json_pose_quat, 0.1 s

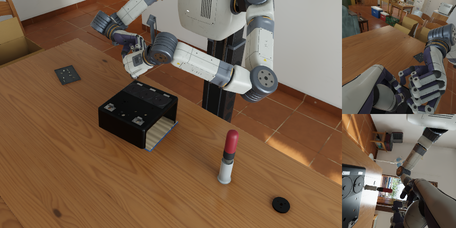R 481 2 1044, 49 72 -49, -75 64 19, 20, tips 16 23 106, 17 72 107, 6 43 74, -10 40 66, -21 39 59. L 484 3 1040, -55 -47 -69, -76 62 18, 0, tips 16 -41 123, 17 -51 124, 6 -45 63, -10 -43 56, -22 -42 51. Base. Camera 1075 708 1611, -55 -51 -66, -68 74 0
{"right": {"position": [0.481, 0.002, 1.044], "rotation": [0.417, -0.319, 0.803, 0.283], "gripper": 0.020, "thumb": [0.016, 0.023, 0.106], "index": [0.017, 0.072, 0.107], "middle": [0.006, 0.043, 0.074], "ring": [-0.010, 0.040, 0.066], "little": [-0.021, 0.039, 0.059]}, "left": {"position": [0.484, 0.003, 1.040], "rotation": [0.382, 0.424, -0.816, 0.088], "gripper": 0.000, "thumb": [0.016, -0.041, 0.123], "index": [0.017, -0.051, 0.124], "middle": [0.006, -0.045, 0.063], "ring": [-0.010, -0.043, 0.056], "little": [-0.022, -0.042, 0.051]}, "base": [0.000, 0.000, 0.000]}

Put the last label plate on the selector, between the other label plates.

{"right": {"position": [0.475, -0.007, 1.049], "gripper": 0.022, "thumb": [0.016, 0.022, 0.106], "middle": [0.006, 0.043, 0.073], "ring": [-0.010, 0.040, 0.065]}, "left": {"position": [0.490, 0.007, 1.047], "thumb": [0.016, -0.046, 0.121], "index": [0.018, -0.046, 0.122], "ring": [-0.011, -0.043, 0.055], "little": [-0.021, -0.042, 0.051]}}
